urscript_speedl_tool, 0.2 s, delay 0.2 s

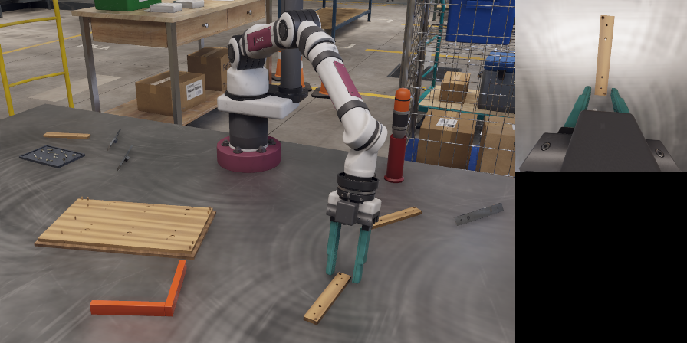R 146 542 774, -11 98 -18, -85 0 52, 38. Camera 1318, 0 41 91, 100 1 0

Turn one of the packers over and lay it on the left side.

speedl(in_tool([0.000, 0.000, 0.000, 0.00, 0.00, 0.00]), a=5)
rq_move(134)
